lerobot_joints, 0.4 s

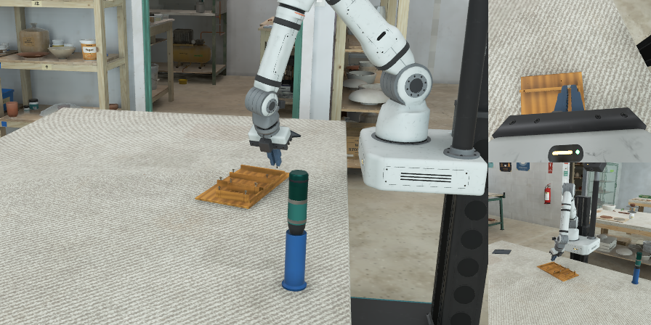R joints -20 36 126 -34 42 158, 412 41 814, -16 -47 -87, -95 30 1, 6. Torso joints 480. Base. Camera 301 1738 1335, 11 -95 -30, -99 -12 1
{"j1.pos": -20.4, "j2.pos": 36.3, "j3.pos": 126.3, "j4.pos": -34.1, "j5.pos": 42.5, "j6.pos": 158.3, "grip.pos": 5, "t1.pos": 480.2, "forward.pos": 0.0, "left.pos": 0.0, "turn_left.pos": 0.0}

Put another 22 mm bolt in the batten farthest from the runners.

{"j1.pos": -20.5, "j2.pos": 37.0, "j3.pos": 126.3, "j4.pos": -34.4, "j5.pos": 41.9, "j6.pos": 158.9, "grip.pos": 0, "t1.pos": 480.2, "forward.pos": -0.1, "left.pos": 0.0, "turn_left.pos": 0.0}
